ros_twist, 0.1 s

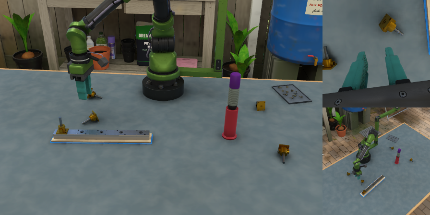R 218 -252 90, 0 0 -100, 100 -8 0, 32. Camera 1293 145 668, -86 -10 -50, -11 99 -1

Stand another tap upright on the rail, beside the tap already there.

twist: {linear: {x: -0.222, y: 0.035, z: -0.053}, angular: {x: -0.04, y: -0.02, z: -0.24}}
gripper: {position: 0.017}
